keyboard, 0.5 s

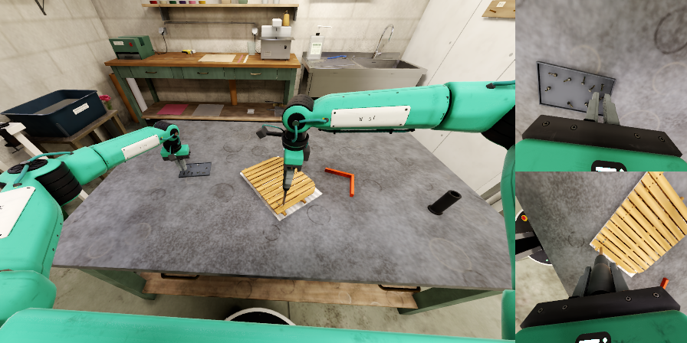R 99 391 388, 0 100 0, 12 0 99, 34. L -364 566 617, 0 100 5, -99 0 -15, 9. Base. Camera 598, 0 69 72, 100 0 0

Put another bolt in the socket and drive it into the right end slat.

R> a7 f5 w1 x10
